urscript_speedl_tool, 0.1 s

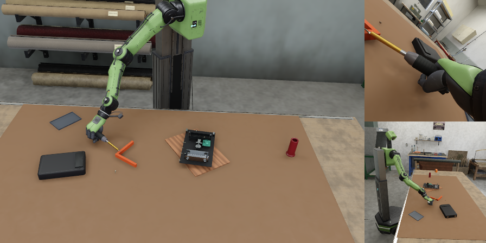R -423 1190 1381, -25 96 -11, -49 -23 -84, 0, tips 35 63 103, 20 37 68, 6 37 67, -9 34 61. Base. Camera 1953, 3 60 80, 100 -4 0

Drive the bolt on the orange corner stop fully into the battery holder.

speedl(in_tool([0.000, 0.000, 0.000, 0.00, 0.00, 0.00]), a=5)
rq_move(255)
set_thumb([0.000, 0.000, 0.000])
set_index([-0.004, 0.000, -0.009])
set_middle([-0.015, 0.000, 0.000])
set_ring([0.000, 0.000, 0.000])
set_base([0.000, 0.000, 0.00])
